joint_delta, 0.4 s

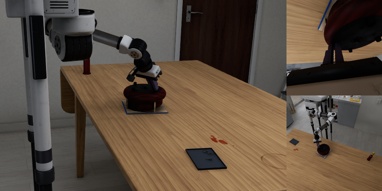R joints -100 96 104 130 129 63 105, 636 288 876, 48 31 -82, -54 84 0, 6. Torso joints 643. Base. Camera 24 -1277 1347, 32 90 -29, 94 -33 3

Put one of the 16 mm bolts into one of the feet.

R498500501505502501497499 B500500500
